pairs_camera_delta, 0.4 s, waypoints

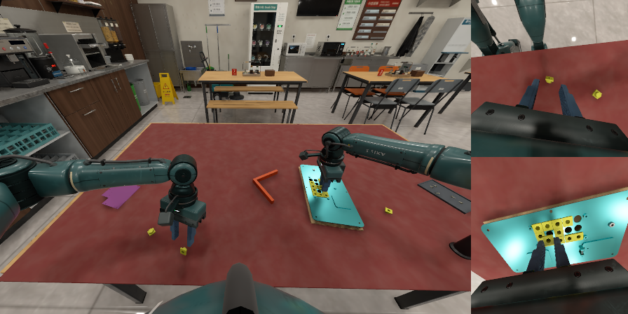R 338 111 603, 14 80 58, 16 -60 79, 19. L -148 226 441, -12 94 32, -93 -21 29, 41. Base. Camera 514, 0 -79 -61

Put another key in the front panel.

R: position x=+0 y=+3 z=+4 rotation rx=+0.1 ry=+0.2 rz=-0.2 grip=-7 | L: position x=+0 y=+5 z=+4 rotation rx=+0.3 ry=+0.1 rz=+0.2 | base forward=+0 left=+0 turn_left=+0.0
